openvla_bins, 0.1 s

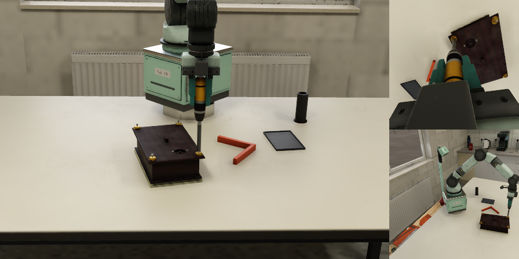R 14 -77 1451, -2 93 37, -100 0 -4, 30. Camera 710, 2 -93 -38

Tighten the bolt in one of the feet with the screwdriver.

128 127 128 128 128 128 0
